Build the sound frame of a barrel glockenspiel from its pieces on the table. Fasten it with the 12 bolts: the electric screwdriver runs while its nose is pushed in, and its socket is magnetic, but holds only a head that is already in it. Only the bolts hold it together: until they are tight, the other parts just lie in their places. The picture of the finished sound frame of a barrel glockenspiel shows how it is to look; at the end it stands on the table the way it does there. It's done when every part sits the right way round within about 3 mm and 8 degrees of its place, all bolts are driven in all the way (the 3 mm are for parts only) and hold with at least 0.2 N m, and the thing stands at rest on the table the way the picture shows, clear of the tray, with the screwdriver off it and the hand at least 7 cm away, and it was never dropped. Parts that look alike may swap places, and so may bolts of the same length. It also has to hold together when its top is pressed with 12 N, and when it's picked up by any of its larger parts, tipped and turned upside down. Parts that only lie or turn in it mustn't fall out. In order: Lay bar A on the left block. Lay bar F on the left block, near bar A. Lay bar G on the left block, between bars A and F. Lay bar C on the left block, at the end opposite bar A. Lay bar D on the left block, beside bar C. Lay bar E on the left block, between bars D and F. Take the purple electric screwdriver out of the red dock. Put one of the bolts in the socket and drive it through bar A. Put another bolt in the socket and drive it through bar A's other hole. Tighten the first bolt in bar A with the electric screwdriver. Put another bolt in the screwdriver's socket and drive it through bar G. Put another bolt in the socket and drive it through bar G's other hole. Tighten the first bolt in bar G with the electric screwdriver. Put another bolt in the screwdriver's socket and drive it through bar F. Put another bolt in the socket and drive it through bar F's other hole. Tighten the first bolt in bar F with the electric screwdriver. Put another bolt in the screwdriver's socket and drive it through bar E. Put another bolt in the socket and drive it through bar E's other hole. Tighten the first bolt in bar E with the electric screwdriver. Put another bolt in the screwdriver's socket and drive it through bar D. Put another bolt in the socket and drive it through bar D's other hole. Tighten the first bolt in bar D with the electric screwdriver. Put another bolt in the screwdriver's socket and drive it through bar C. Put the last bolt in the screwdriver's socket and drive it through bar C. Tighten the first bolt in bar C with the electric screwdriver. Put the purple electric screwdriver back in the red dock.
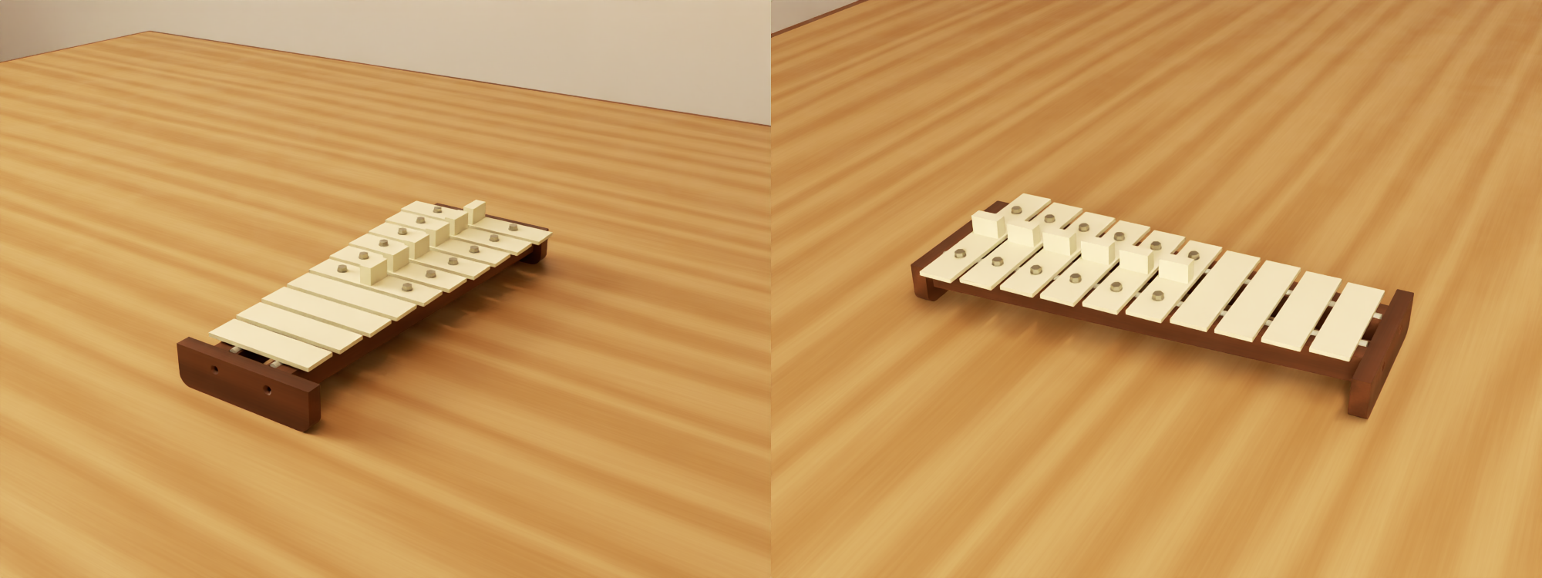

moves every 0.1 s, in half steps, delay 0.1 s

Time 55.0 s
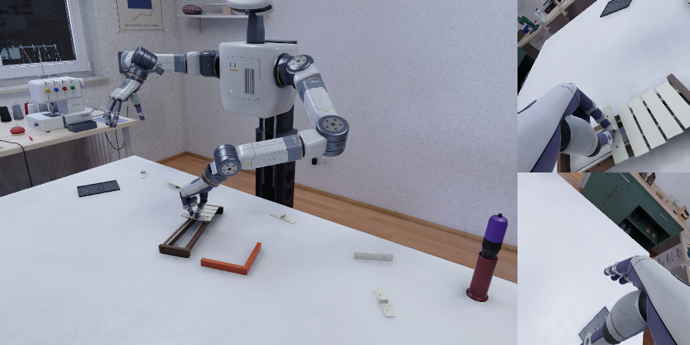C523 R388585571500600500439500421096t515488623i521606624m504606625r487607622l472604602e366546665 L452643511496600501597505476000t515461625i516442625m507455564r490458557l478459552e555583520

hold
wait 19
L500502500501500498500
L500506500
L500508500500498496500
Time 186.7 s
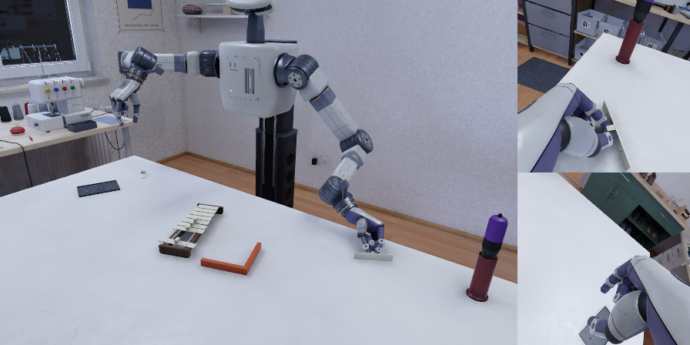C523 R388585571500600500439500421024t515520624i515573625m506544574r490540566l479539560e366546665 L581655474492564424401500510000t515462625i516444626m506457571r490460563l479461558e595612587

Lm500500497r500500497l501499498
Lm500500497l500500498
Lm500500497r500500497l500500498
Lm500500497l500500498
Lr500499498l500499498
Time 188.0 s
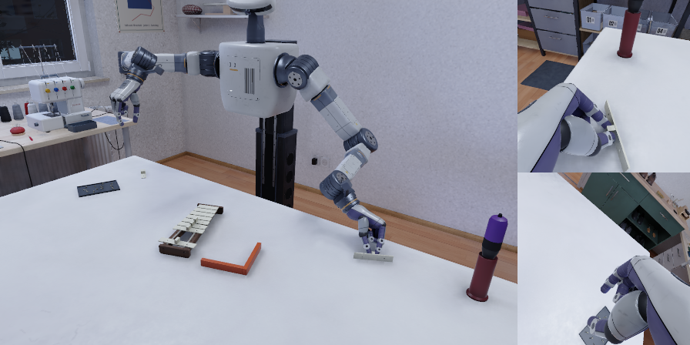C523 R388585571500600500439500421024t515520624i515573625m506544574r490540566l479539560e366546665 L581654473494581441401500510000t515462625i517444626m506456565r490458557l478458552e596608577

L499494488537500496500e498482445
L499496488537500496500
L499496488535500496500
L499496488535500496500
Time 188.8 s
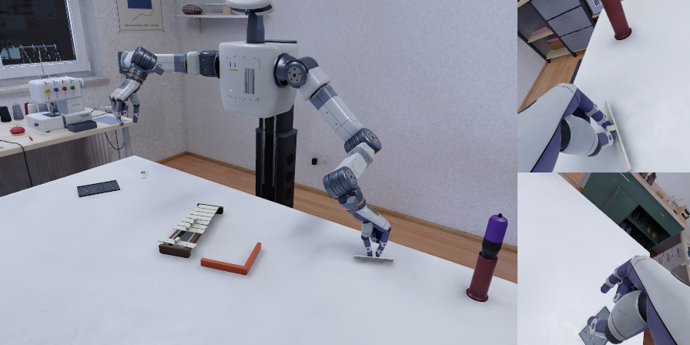C523 R388585571500600500439500421024t515520624i515573625m506544574r490540566l479539560e366546665 L581653470499600490401500510000t515462625i517444626m506456565r490458557l478458552e590602554

L499502488521500498500
L500504489512500499500
L500506489
L500506491
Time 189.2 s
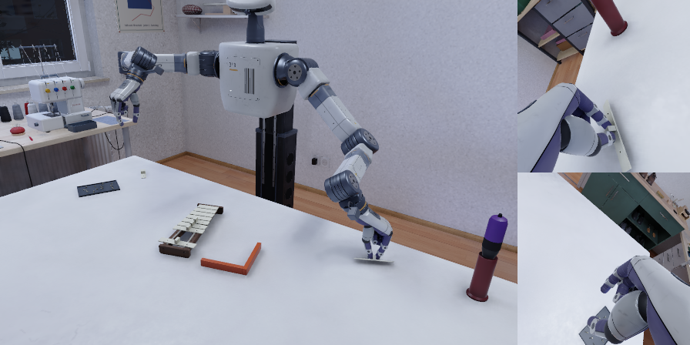C523 R388585571500600500439500421024t515520624i515573625m506544574r490540566l479539560e366546665 L580653469500600500401500510000t515462625i517444626m506456565r490458557l478458552e586601548

L500508491i501509497
L501508494
L500508496
hold
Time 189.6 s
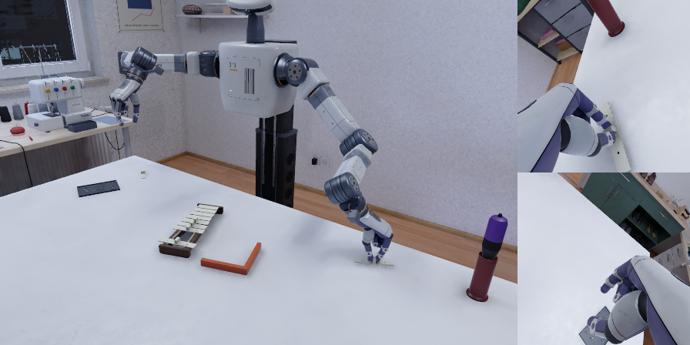C523 R388585571500600500439500421024t515520624i515573625m506544574r490540566l479539560e366547665 L580654467500600500401500510000t515462625i516444626m506456565r490458557l478458552e585601548

L501504498
hold
Lt502489497
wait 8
L498494499
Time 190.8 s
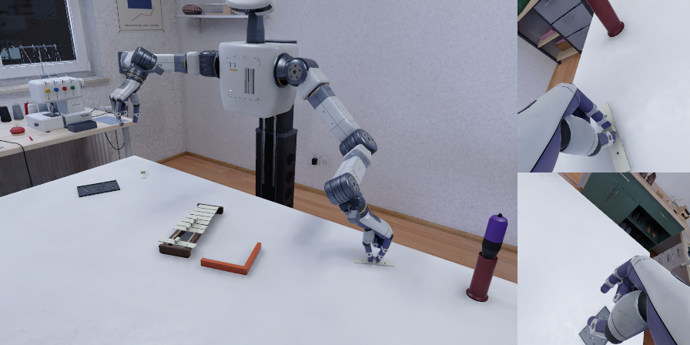C523 R388585571500600500439500421024t515520624i515573625m506544574r490540566l479539560e366547665 L580654467500600500401500510000t515462625i516444626m506456565r490458557l478458552e585601547

L494478499500502500500e510490498
L487466501500510500500
L479466504500520500500
L472468505498530499500
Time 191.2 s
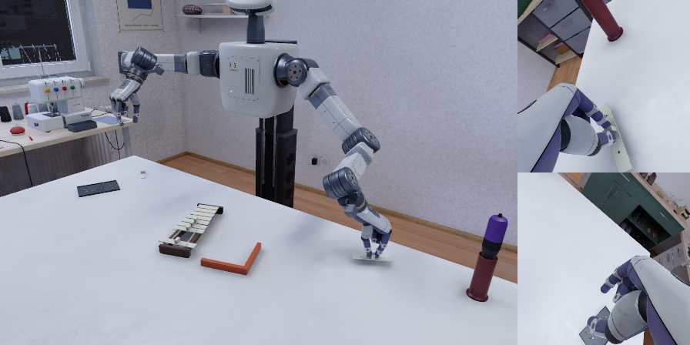C523 R388585570500600500439500421024t515520624i515573625m506544574r490540566l479539560e366547665 L578648467500600500402500518000t515462625i516444626m506456565r490458557l478458552e587599548

L467470505498536499500
L463472505500538500500
L457476508502538501500
L453476508500538500500
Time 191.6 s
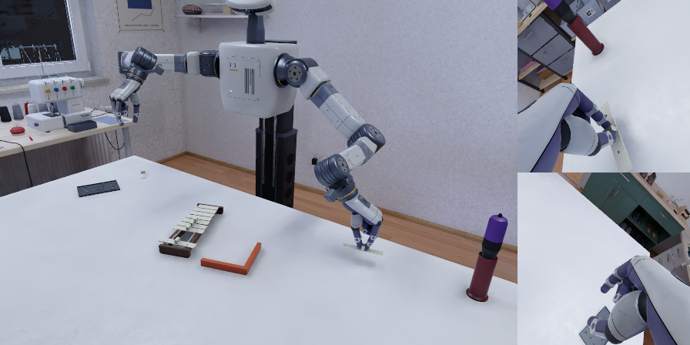C523 R388585571500600500439500421024t515520624i515573625m506544574r490540566l479539560e366547665 L569642469501600500410501544000t516462625i516444626m506456565r490458557l478458552e592596550

L449478506500538500500e516484503
L447482507499538502500
L446482509499538502500
L443484510500538500500
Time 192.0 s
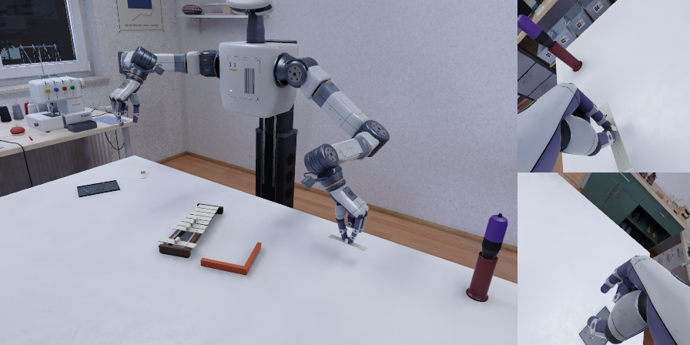C523 R388585571500600500439500421024t515520624i515573625m506544574r490540566l479539560e366546665 L558638470501600499426501568000t516462625i516444626m506456565r490458557l478458552e595594550

L441484509500538500500
L440484508500538500500
L441486509500538500500
L441488509499538502500e501488492
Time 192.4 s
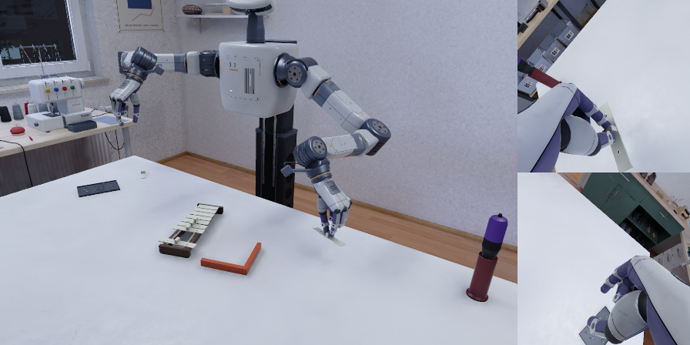C523 R388585571500600500439500421024t515520624i515573625m506544574r490540566l479539560e366546665 L546635472501600499448502585000t516462625i516444626m506456565r490458557l478458552e595592549

L439490510499538502500
L437490509500538500500
L437490509500536500500
L437492509499538502500
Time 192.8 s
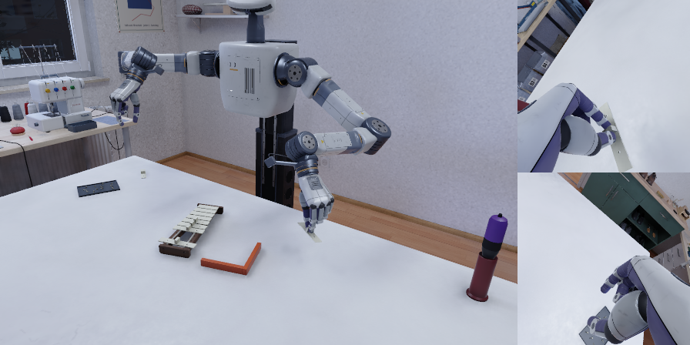C523 R388585571500600500439500421024t515520624i515573625m506544574r490540566l479539560e366546665 L532633474501600498474502597000t516462625i516444626m506456565r490458557l478458552e594591547

L436492511499538502500
L437492509499538502500
L435494509500538500500
L434496510500538500500
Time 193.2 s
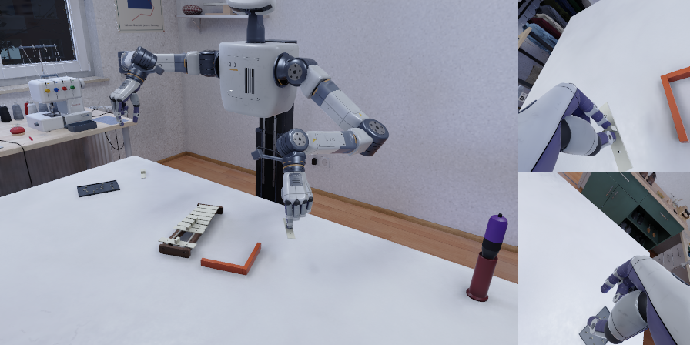C523 R388585571500600500439500421024t515520624i515573625m506544574r490540566l479539560e366546665 L518631476500600498503502600000t516462625i516444626m506456565r490458557l478458552e591592544

L434498510499536502500
L437498509499536502500
L436498511499538502500
L435498513499538502500
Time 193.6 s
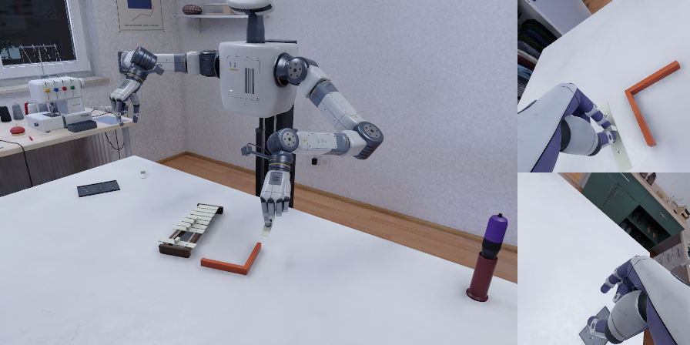C523 R388585571500600500439500421024t515520624i515573625m506544574r490540566l479539560e366546665 L504631478499600498530502595000t516462625i516444626m506456565r490458557l478458552e586594541

L435498513500538500500
L436500511500538500500
L437502509499538502500
L439502510499538502500
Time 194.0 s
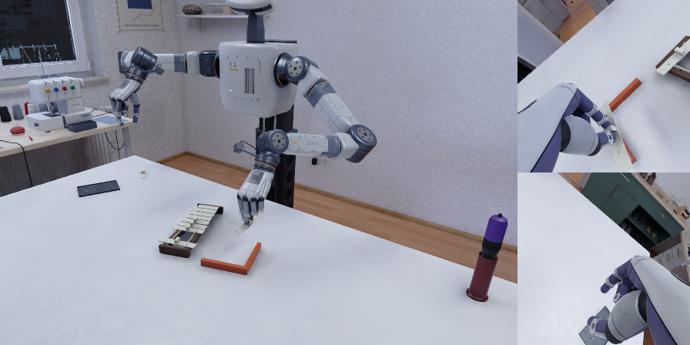C523 R388585571500600500439500421024t515520624i515573625m506544574r490540566l479539560e366546665 L490631481499600498556503583000t516462625i516444626m506456565r490458557l478458552e579595538

L441504511499538502500
L439504510499538502500
L439502510499536502500
L441502509500536500500
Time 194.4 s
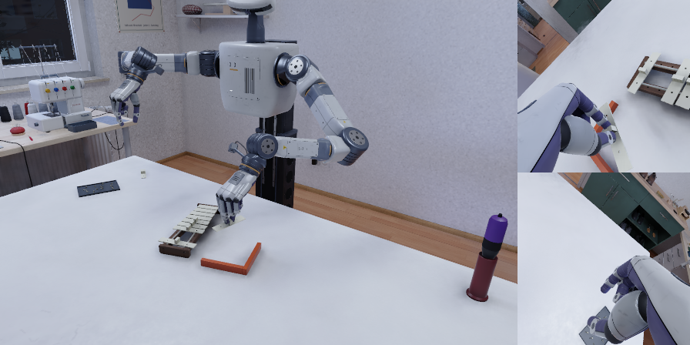C523 R388585571500600500439500421024t515520624i515573625m506544574r490540566l479539560e366546665 L477632483497600498577503564000t516462625i516444626m506456565r490458557l478458552e571596534

L444506508500538500500
L444506508499538502500
L446508509499538502500
L448508510501538503500t501490497
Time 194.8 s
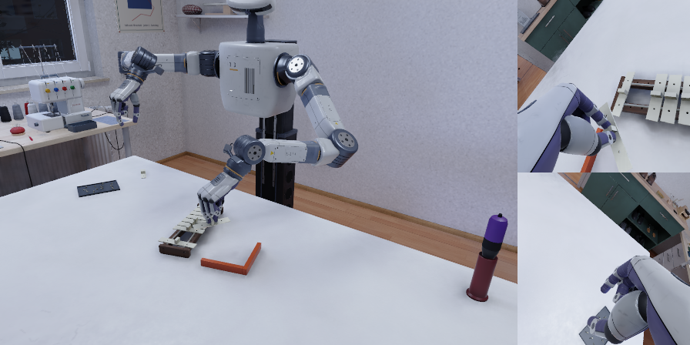C523 R388585571500600500439500421024t515520624i515573625m506544574r490540566l479539560e366546665 L465633485497600498592503540000t516462625i516444626m506456565r490458557l478458552e561597530

L448508508501538503500
L452510505500536500500
L453512508500538500500
L457514508499538502500
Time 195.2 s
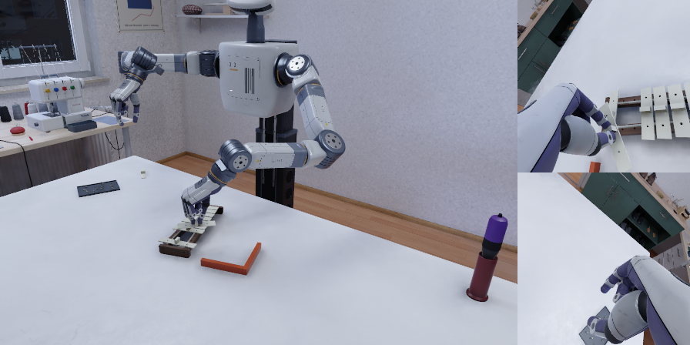C523 R388585571500600500439500421024t515520624i515573625m506544574r490540566l479539560e366546665 L454635486496600500599504513000t516462625i516444626m506456565r490458557l478458552e550596528

L460516506499538502500
L468516503500534500500
L474516504500530500500
L483516504500526500500
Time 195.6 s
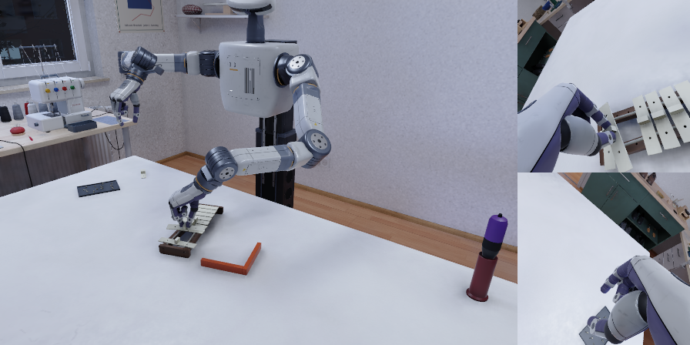C523 R388585571500600500439500421024t515520624i515573625m506544574r490540566l479539560e366546665 L447639487496600501599504487000t516462625i516444626m506456565r490458557l478458552e539595526

L488512501499520502500
L493510501499512502500
L496512500500506500500
L497510501
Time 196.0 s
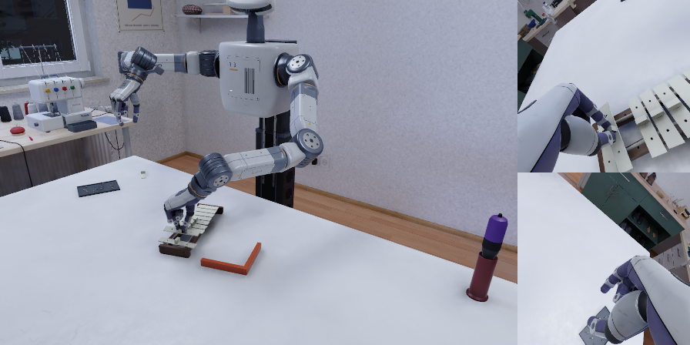C523 R388585571500600500439500421024t515520624i515573625m506544574r490540566l479539560e366546665 L445642488495600501597505477000t516462625i516444626m506456565r490458557l478458552e535595526

L500506500500502500500
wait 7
L499500502
hold
hold
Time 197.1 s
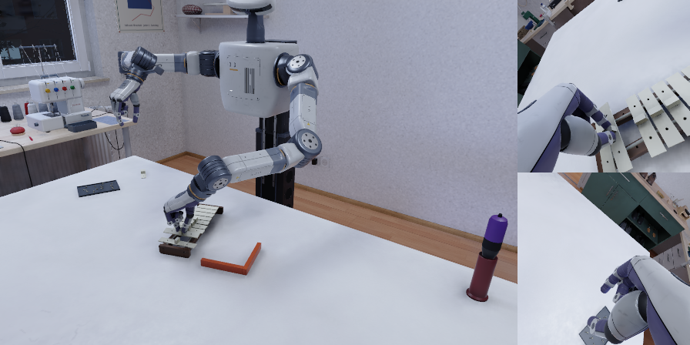C523 R388585571500600500439500421024t515520624i515573625m506544574r490540566l479539560e366546665 L445643488495600501597505476000t516462625i516444626m506456565r490458557l478458552e534595526

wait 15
L501504498498500499500
L499508497496502498500
L499512497496504500500
L497510497496504500500
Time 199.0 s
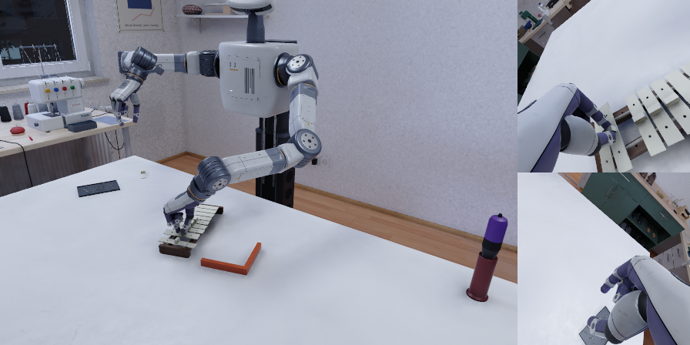C523 R388585571500600500439500421024t515520624i515573625m506544574r490540566l479539560e366546665 L445644487496600499597504474000t516462625i516444626m506456565r490458557l478458552e534595527

L498510499496504500500
L498510499496504500500
L500510500
L500506500
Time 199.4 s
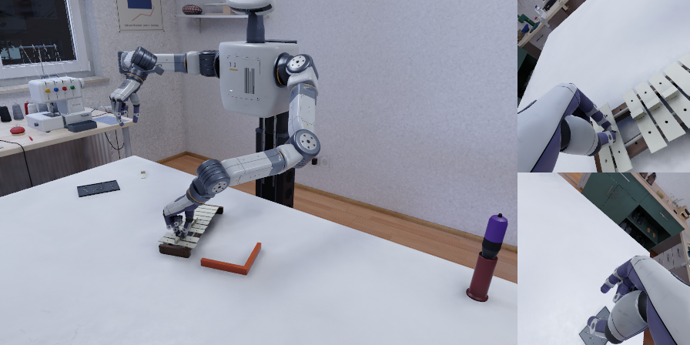C523 R388585571500600500439500421024t515520624i515573625m506544574r490540566l479539560e366546665 L444647487496600497596503472000t516462625i516444626m506456565r490458557l478458552e533596527

L500504500
L500504500
hold
hold
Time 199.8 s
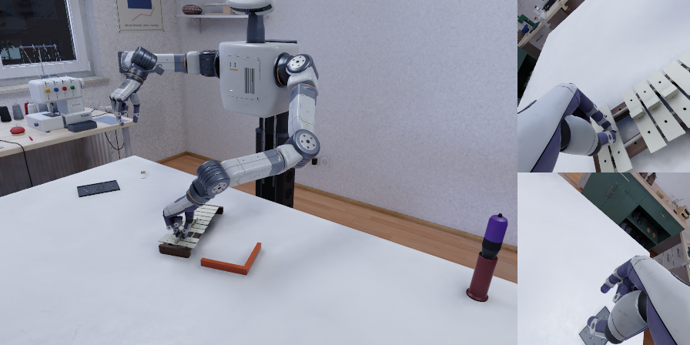C523 R388585571500600500439500421024t515520624i515573625m506544574r490540566l479539560e366546665 L444647487496600497596503472000t516462625i516444627m506456565r490458557l478458552e533596527

hold
hold
hold
hold
hold
hold
Li502510497
hold
hold
Lt500490497
hold
hold
hold
hold
hold
Lt501490497
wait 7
Lt500493498i500507498
Lt500498499i500502499
Lt500501500i500499500
Lt500503500i500497500
Lt500506500i500495500
Lt500511499i499490499m500500502r500500502l500501503
Li499494499r500503504
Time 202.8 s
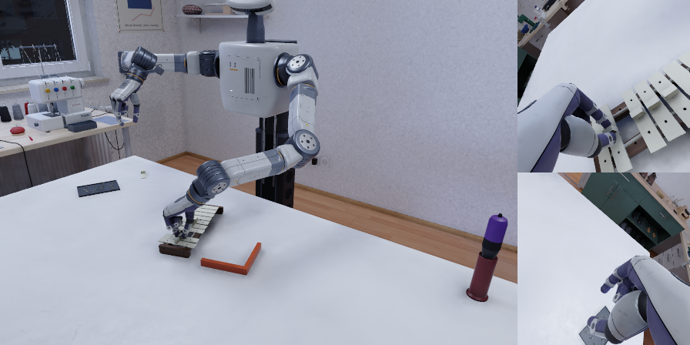C523 R388585571500600500439500421024t515520624i515573625m506544574r490540566l479539560e366546665 L444647487496600497596503472002t516464625i516440626m507456565r490458557l478459552e533596527

L500502500t499510499i499497499m500503505r500502506l500500503
Lm500502505r500500504l500501504
Lr500499503l501502503
Lt500501500i500501500m500500502r500500502l501501503
